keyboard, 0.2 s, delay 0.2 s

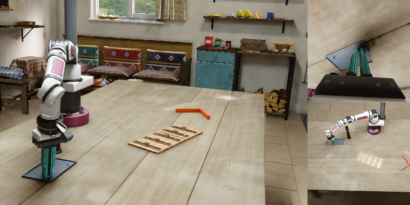R -284 465 961, -9 99 10, -74 0 -67, 6. Camera 1242, 1 25 97, 100 -4 0

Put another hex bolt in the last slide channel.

> w1 q7 x3
